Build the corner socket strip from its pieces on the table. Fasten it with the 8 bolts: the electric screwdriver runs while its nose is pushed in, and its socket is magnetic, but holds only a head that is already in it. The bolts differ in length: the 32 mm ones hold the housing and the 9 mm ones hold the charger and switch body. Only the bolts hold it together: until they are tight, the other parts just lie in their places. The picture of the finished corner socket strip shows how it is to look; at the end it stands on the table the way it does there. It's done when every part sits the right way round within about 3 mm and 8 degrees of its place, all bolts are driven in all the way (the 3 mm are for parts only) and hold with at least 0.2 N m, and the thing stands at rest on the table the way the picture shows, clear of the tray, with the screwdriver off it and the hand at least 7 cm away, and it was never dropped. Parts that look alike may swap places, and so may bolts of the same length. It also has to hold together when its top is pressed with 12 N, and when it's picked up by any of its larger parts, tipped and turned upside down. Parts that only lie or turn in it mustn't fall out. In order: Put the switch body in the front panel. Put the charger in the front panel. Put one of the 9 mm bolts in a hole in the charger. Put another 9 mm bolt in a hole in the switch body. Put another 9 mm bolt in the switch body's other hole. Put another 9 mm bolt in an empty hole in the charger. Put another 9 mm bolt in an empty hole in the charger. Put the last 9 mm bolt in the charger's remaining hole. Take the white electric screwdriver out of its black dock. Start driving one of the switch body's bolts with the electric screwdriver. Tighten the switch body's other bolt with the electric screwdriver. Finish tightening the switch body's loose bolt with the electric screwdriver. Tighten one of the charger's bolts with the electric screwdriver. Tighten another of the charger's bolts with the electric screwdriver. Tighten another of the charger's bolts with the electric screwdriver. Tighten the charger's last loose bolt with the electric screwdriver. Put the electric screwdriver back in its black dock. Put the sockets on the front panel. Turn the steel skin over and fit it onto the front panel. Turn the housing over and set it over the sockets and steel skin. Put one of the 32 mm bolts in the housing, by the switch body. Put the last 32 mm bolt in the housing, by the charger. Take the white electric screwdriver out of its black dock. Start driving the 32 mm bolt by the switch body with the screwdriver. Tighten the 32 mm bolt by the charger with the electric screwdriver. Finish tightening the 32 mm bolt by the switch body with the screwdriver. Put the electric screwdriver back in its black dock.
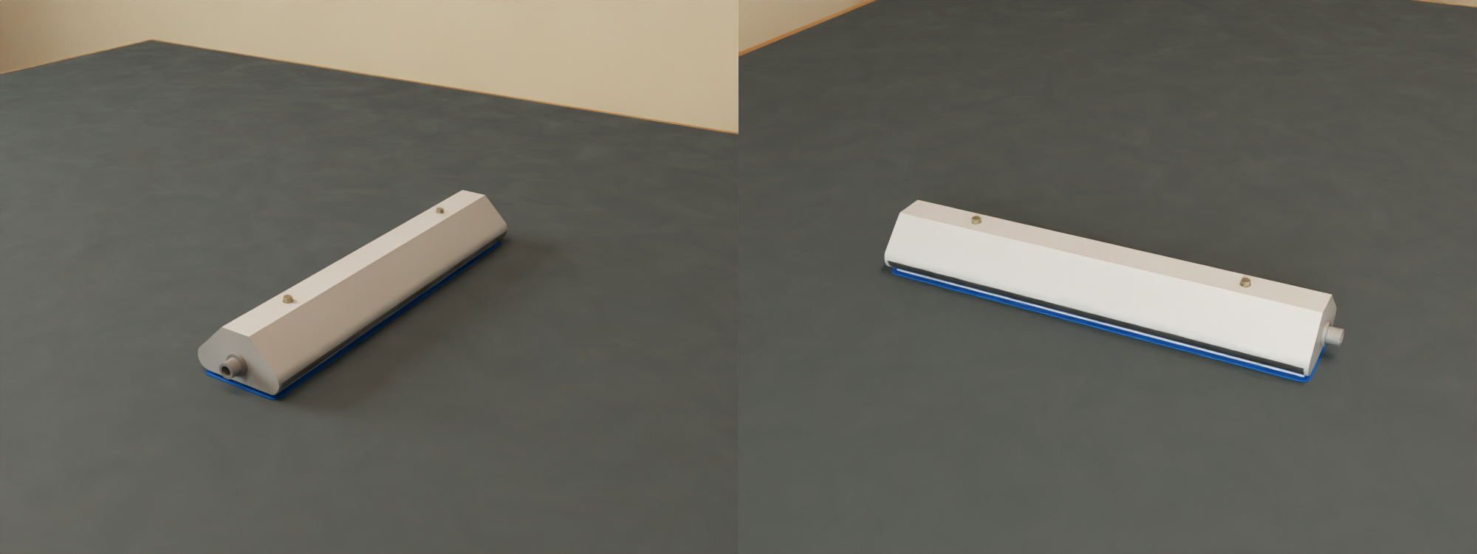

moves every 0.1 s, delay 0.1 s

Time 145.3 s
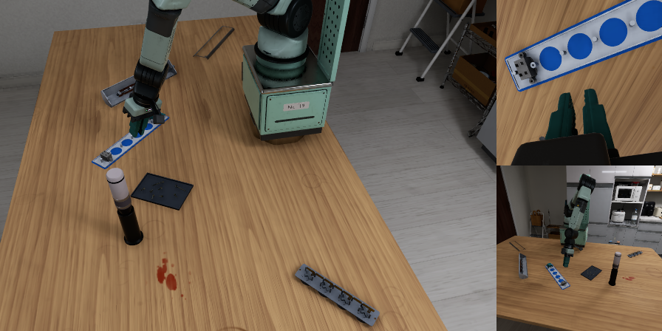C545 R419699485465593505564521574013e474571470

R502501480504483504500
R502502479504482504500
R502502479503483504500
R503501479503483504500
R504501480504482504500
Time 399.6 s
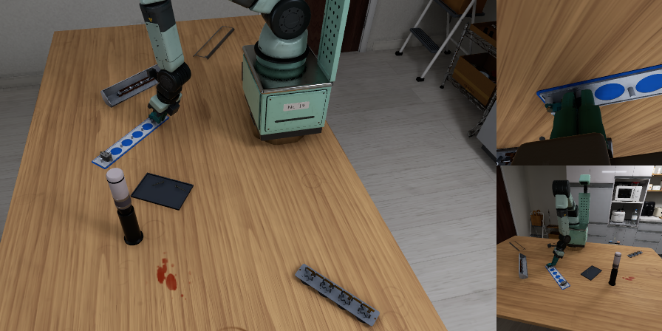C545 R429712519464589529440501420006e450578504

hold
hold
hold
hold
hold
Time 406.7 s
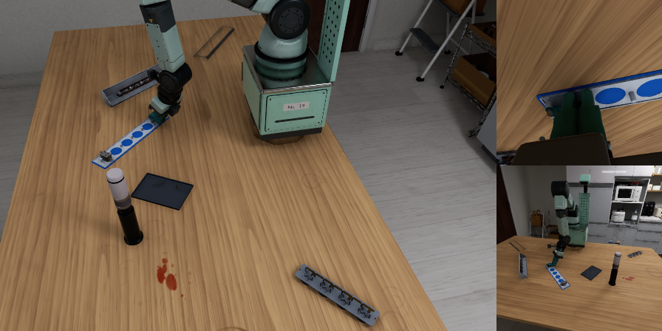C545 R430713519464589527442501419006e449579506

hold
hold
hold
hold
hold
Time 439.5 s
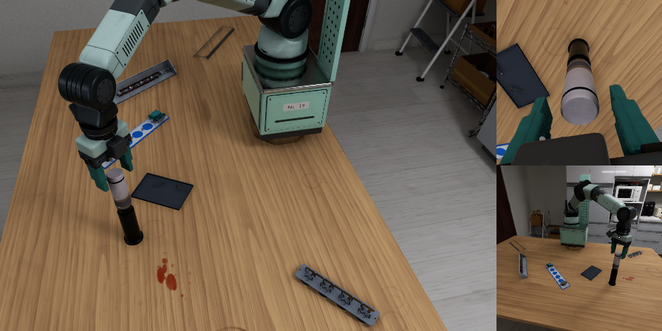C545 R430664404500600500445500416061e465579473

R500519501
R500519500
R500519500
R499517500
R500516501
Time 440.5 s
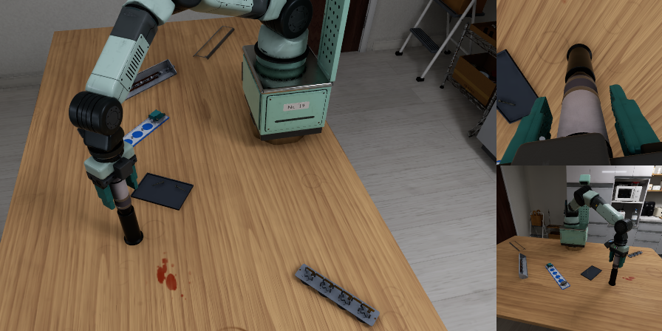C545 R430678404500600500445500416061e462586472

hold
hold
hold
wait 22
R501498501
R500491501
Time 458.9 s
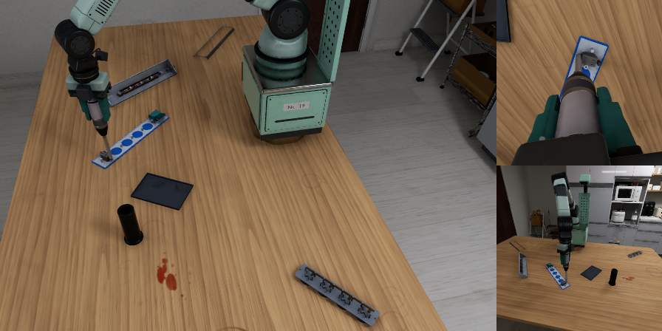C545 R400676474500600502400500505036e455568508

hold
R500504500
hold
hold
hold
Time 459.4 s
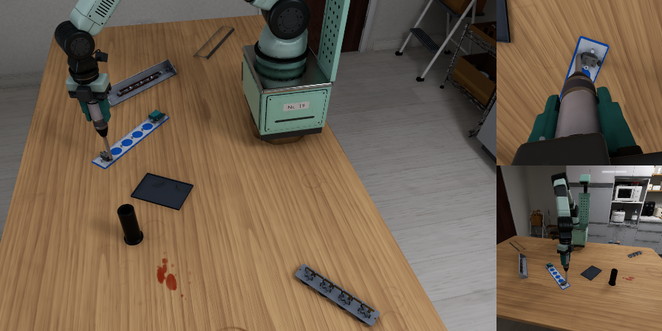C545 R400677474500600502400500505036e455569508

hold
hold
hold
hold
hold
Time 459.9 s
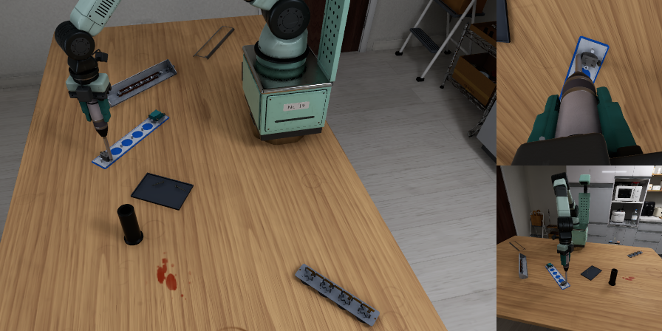C545 R400677474500600502400500505036e455569508

hold
hold
hold
hold
hold
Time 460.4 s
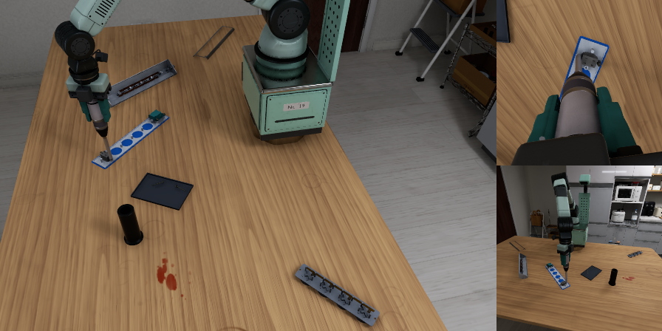C545 R400677474500600502400500505036e455569508

hold
hold
hold
hold
hold
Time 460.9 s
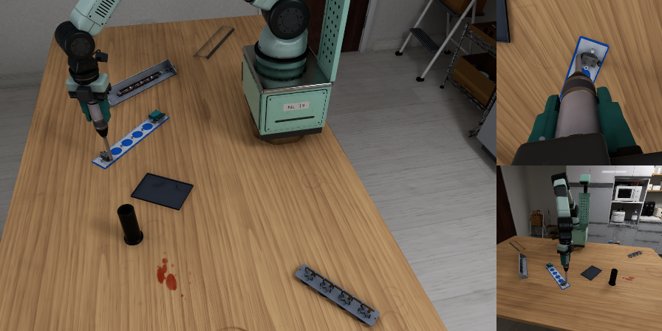C545 R400677474500600502400500505036e455569508

hold
hold
hold
hold
hold
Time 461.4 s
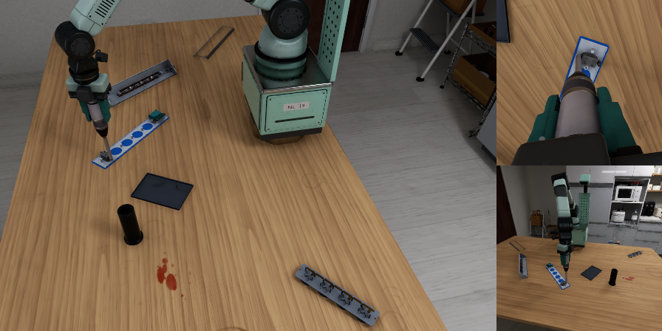C545 R400677474500600502400500505036e455569508

hold
hold
hold
hold
hold
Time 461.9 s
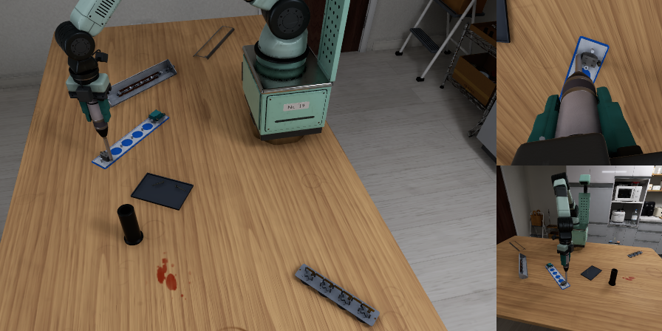C545 R400677474500600502400500505036e455569508

hold
hold
hold
hold
hold
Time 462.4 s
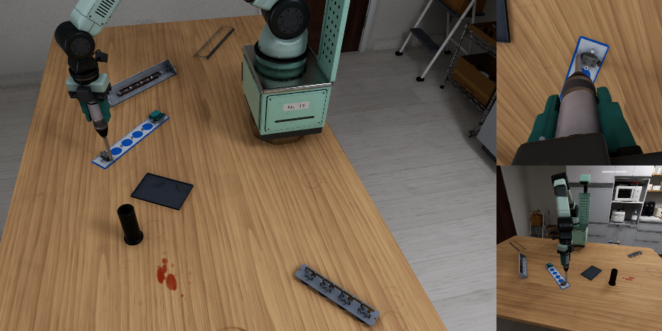C545 R400677474500600502400500505036e455569508

hold
hold
hold
hold
hold
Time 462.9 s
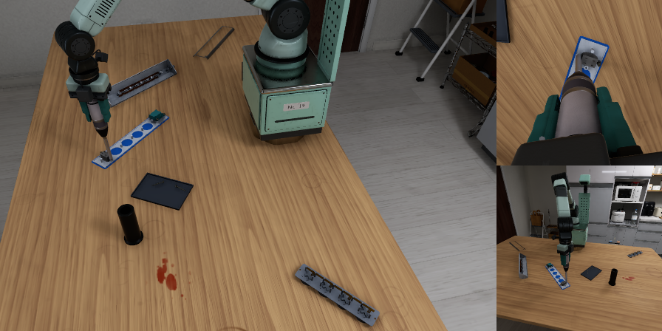C545 R400677474500600502400500505036e455569508

hold
hold
hold
hold
hold
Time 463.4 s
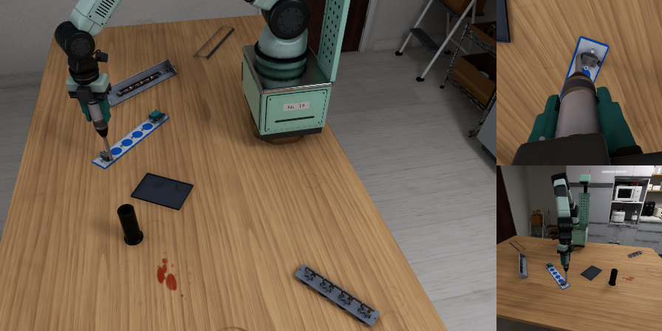C545 R400677474500600502400500505036e455569508

hold
hold
hold
hold
hold
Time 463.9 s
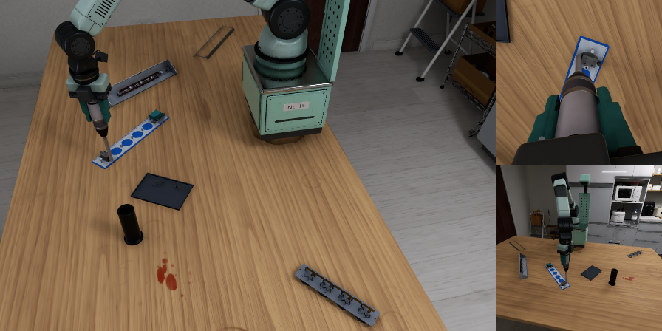C545 R400677474500600502400500505036e455569508

hold
hold
R500502500
R501501498501500501500
R502501495504500502500
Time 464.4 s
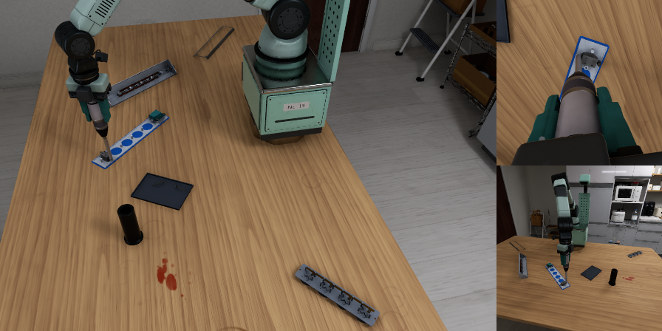C545 R400677474500600502400500505036e455569508

R505502489509500504500
R506503485512500505500
R508504483514500506500
R508504483515500506500
R509505482515500506500
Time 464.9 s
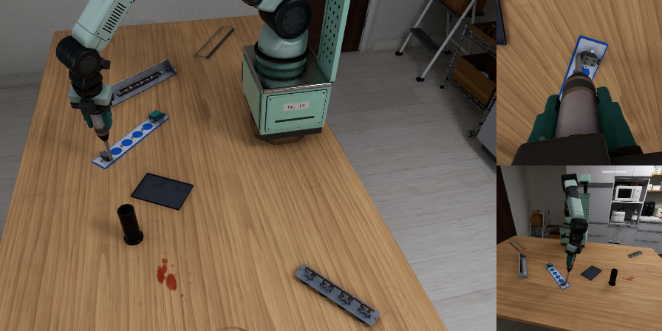C545 R403677467492597522401491504036e459570495

R507506484513500505500
R506506486512500505500
R504504490508500503500
R502501496504500502500
R500496499
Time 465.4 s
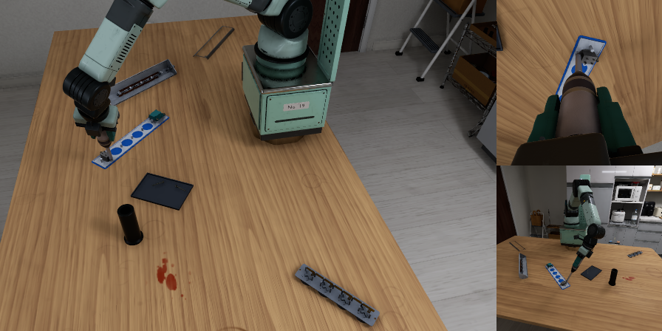C545 R406680460484590541402482502036e464576477

R499493500
R499489499
R499485498
R497483501498500499500
R493484509494500497500
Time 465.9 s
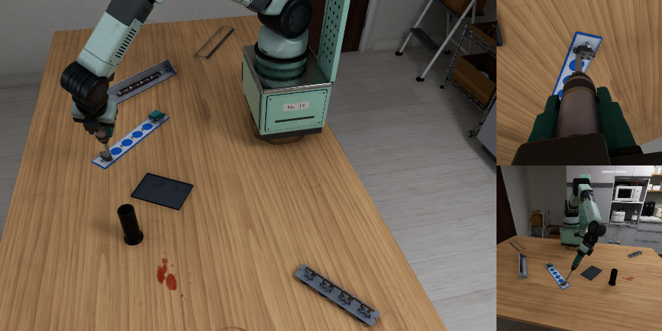C545 R406675459484590541402482502036e465574478

R487486517490500496500
R482488522487500495500
R480491526486500494500
R483494526485500494500
R484496526486500494500
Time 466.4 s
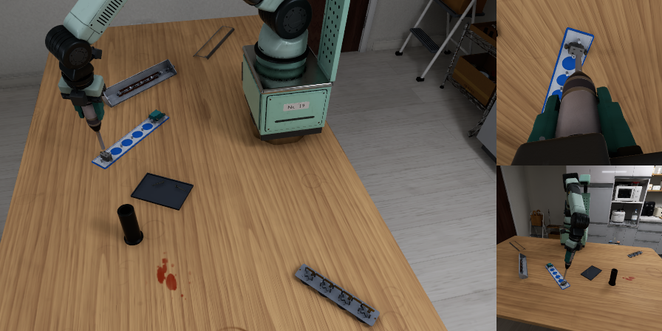C545 R398669470493598521400492504036e460568493

R485497523488500495500
R487499518490500496500
R491499513493500498500
R495500507496500499500
hold
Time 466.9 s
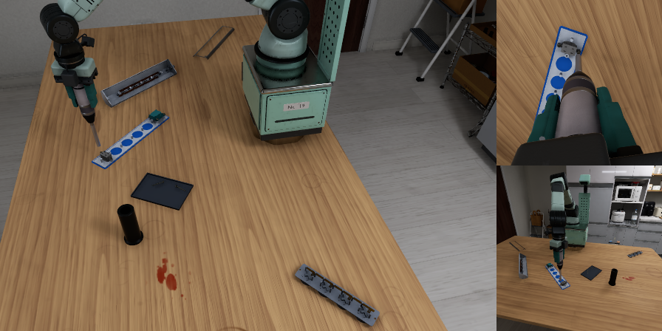C545 R391669480500600502400499505036e455569510

R499499501
hold
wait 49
R500499500
R501506500
R501515500
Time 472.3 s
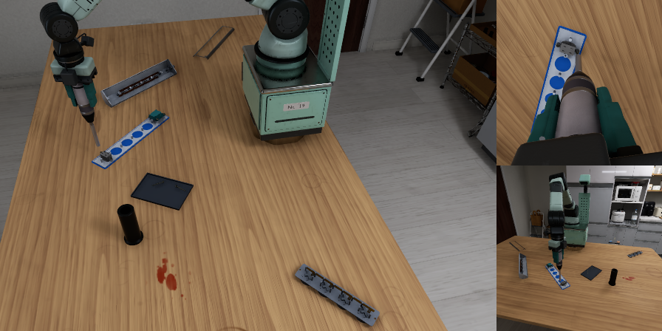C545 R391669480500600502400500505036e454569511

R502519500
R501510500
hold
hold
hold
R500499500
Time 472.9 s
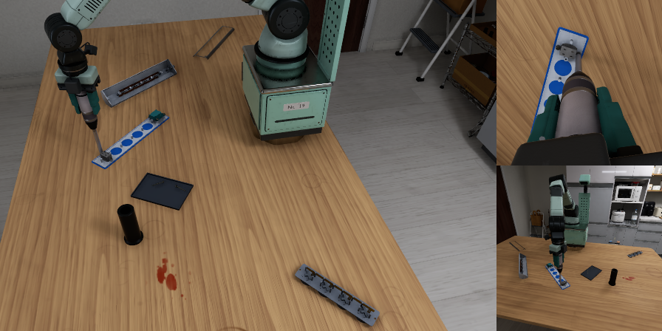C545 R392675480500600502400500505036e452572511

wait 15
R499499500
R498499500500500499500
hold
hold
hold
hold
hold
hold
hold
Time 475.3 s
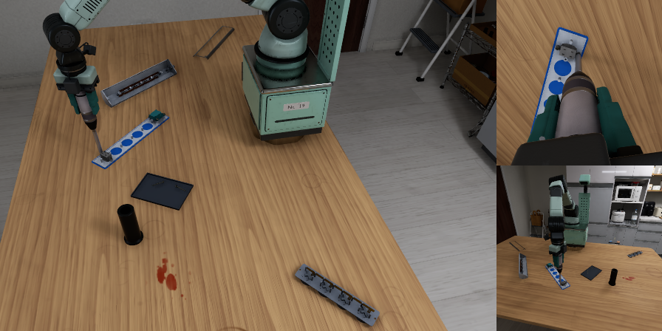C545 R391675480501600502400501505036e452572511

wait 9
R500501500
R500502500
R501502500
R501501500499500501500
R501500500
R500501500
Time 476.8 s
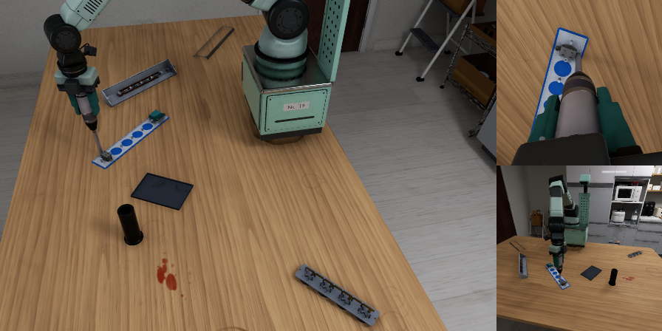C545 R391676480500600501400500505036e452572511

R500503499
R500505499
R500506499
R501506500
R501506500
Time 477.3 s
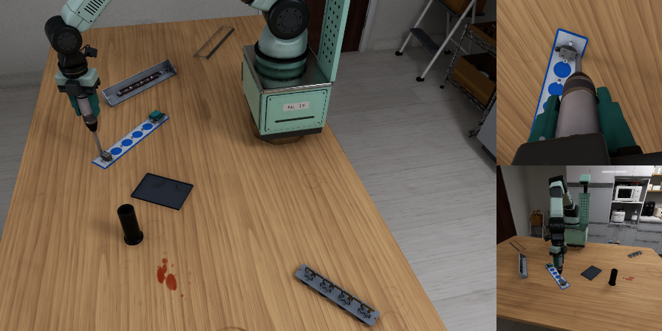C545 R391677480500600501400500505036e452573511

hold
hold
hold
hold
hold
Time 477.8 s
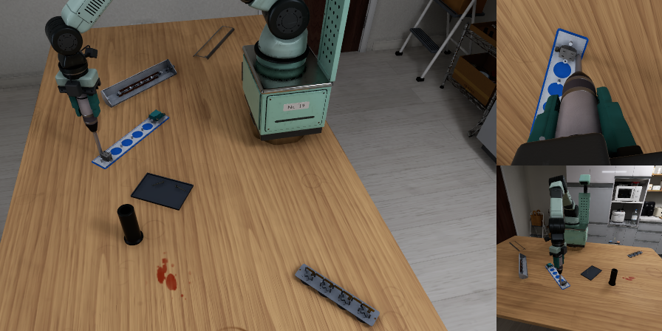C545 R391677480500600501400500505036e452573511

hold
hold
hold
hold
hold
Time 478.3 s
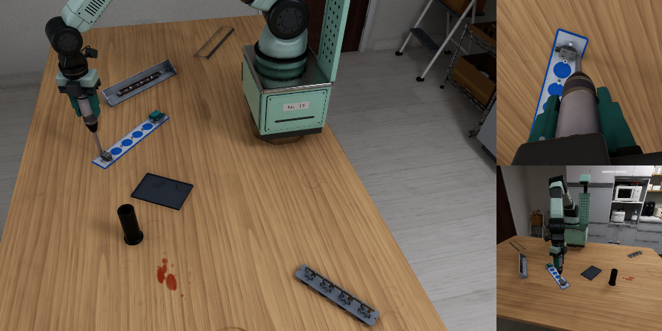C545 R391677480500600501400500505036e452573511

hold
hold
hold
hold
hold
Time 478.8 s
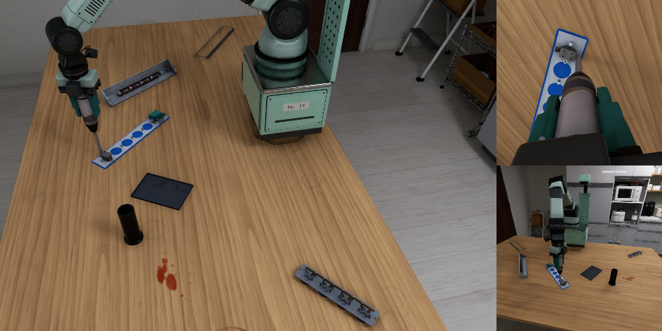C545 R391677480500600501400500505036e452573511

hold
hold
hold
hold
hold
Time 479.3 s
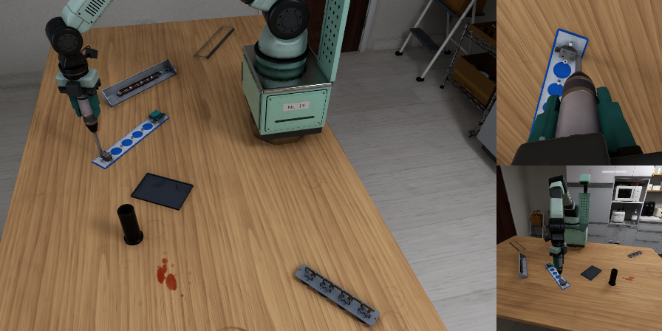C545 R391677480500600501400500505036e452573511

hold
hold
hold
hold
hold
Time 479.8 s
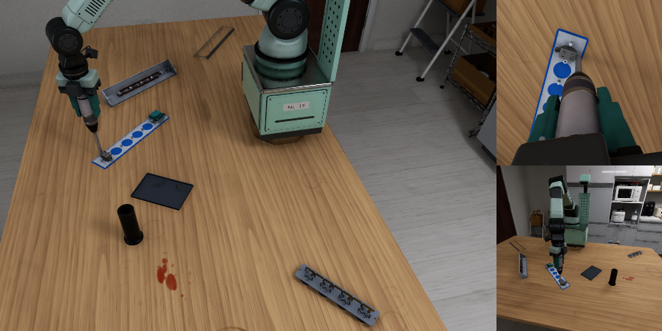C545 R391678480500600501400500505036e452573511

hold
hold
R500505500
R500503500
hold
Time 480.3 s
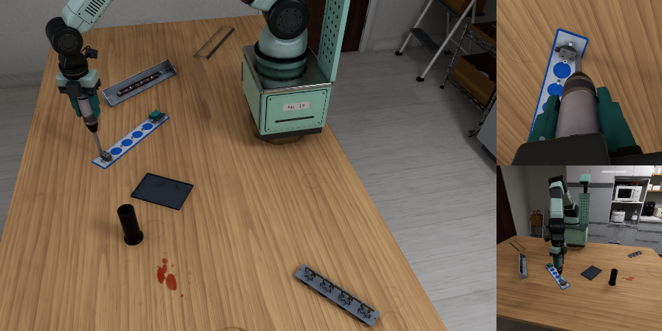C545 R391678480500600501400500505036e451573511

hold
hold
hold
R500504500
hold
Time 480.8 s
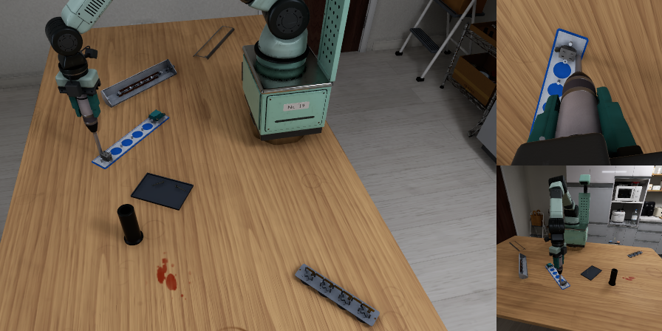C545 R391678480500600501400500505036e451573511

hold
hold
hold
hold
hold
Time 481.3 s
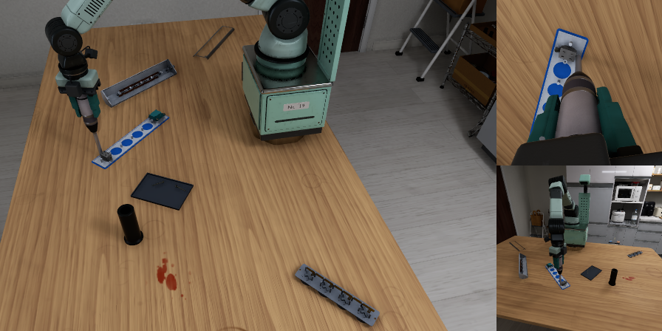C545 R391678480500600501400500505036e451573511

hold
hold
hold
hold
hold
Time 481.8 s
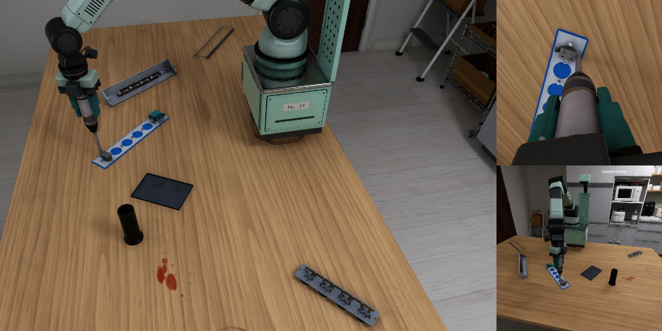C545 R391678480500600501400500505036e451573511

hold
hold
hold
hold
hold
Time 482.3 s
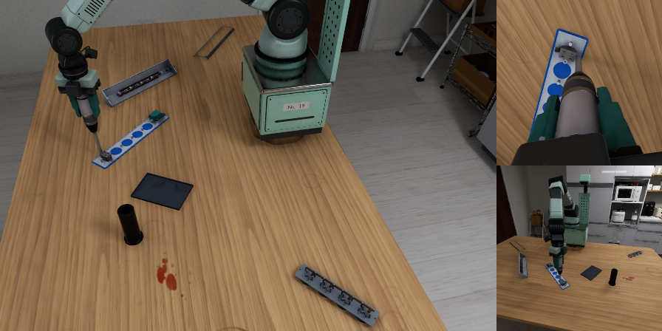C545 R391678480500600501400500505036e451573511

hold
hold
hold
hold
hold
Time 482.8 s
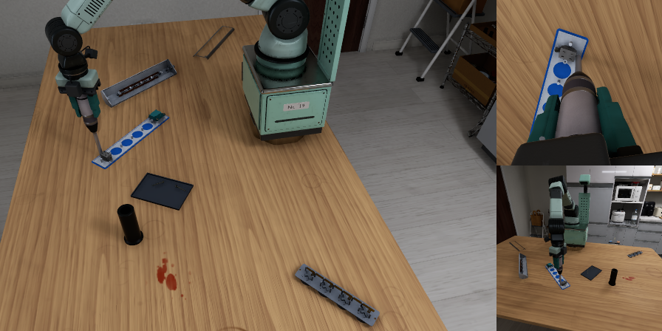C545 R391678480500600501400500505036e451573511

hold
hold
hold
hold
hold
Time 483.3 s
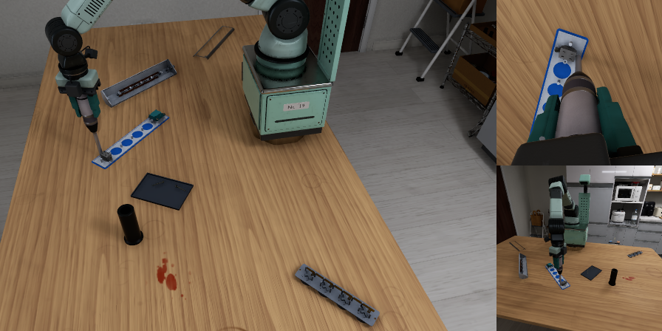C545 R391678480500600501400500505036e451573511

R500501501499500500500
R498499504497500499500
R496499510493500497500
R494501515489500495500
R493502518486501494500
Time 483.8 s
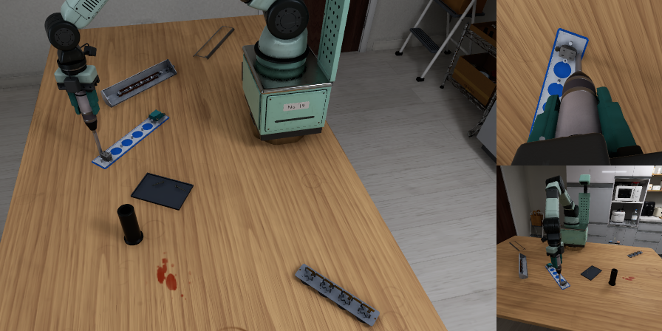C545 R390677483503600493400504505036e450574515

R492503518486501494500
R493504516487500494500
R493505516486500495500
R495505514488500496500
R496504511490500496500
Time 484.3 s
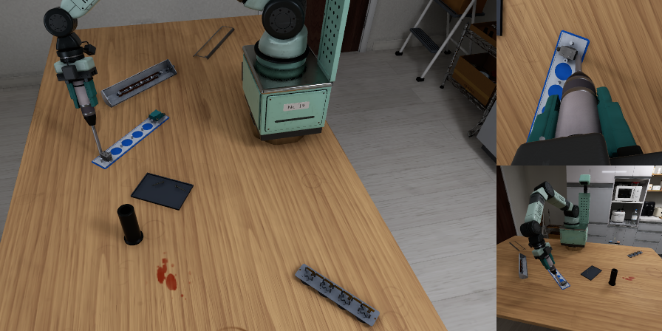C545 R386679493513594468401515503036e445583534

R498501506
R500497502
R501493500
R500490501499500499500
R500486501
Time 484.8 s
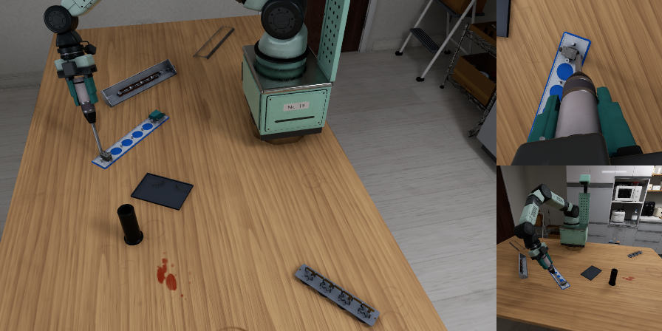C545 R386678495516591462402518502036e445586539

R501483499501500500500
R506483492505500502500
R510486484509500504500
R514490477512500505500
R516493474514500505500
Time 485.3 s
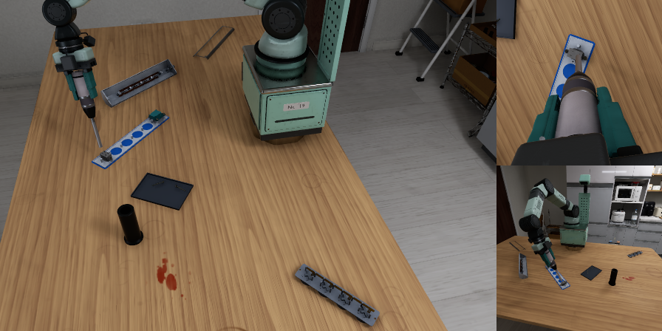C545 R389671490513595470401514503036e448578535

R517496473515500506500
R516497475515500506500
R515498479513500505500
R513498483510500504500
R510498488507500503500
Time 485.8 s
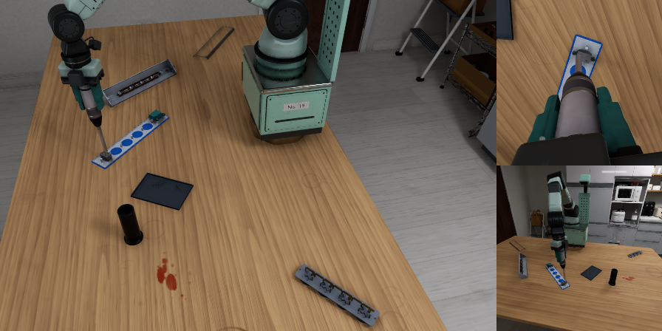C545 R397670477503600496400503506036e454568515

R507498492505500502500
hold
hold
hold
hold
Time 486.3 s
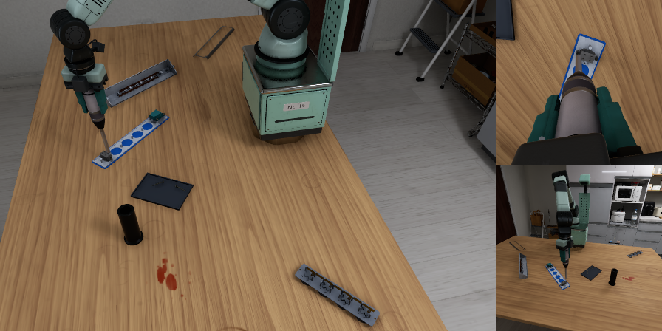C545 R399670474501600502400500506036e457566509

R500499500
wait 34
R500499500
R501506500
R502515500500500501500
R503517500
R502510500
hold
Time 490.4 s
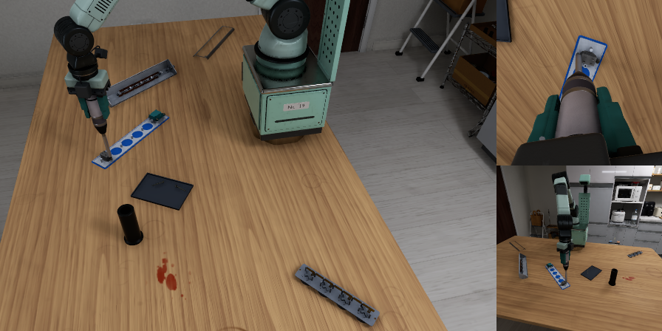C545 R400675474500600502400500506036e456568508

R500499500
hold
hold
hold
hold
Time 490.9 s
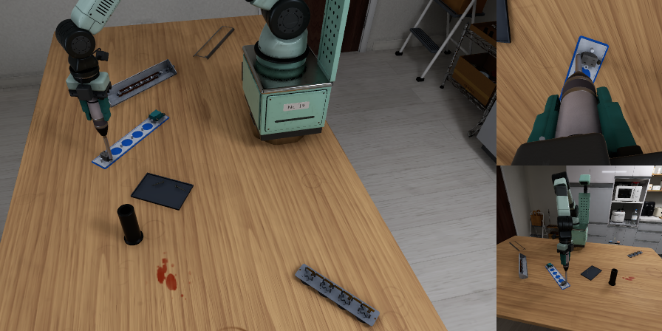C545 R400676474500600501400500506036e456568508

hold
hold
hold
hold
hold
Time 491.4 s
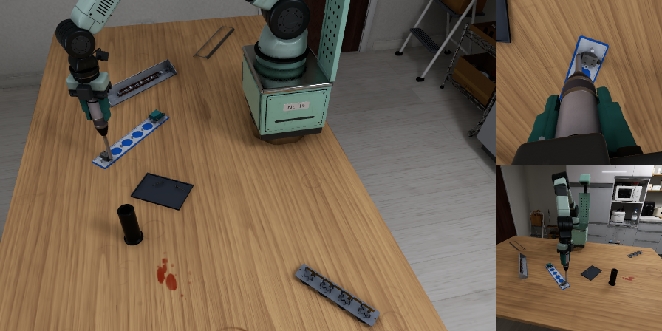C545 R400676474500600501400500506036e456568508

hold
hold
hold
hold
R500501500
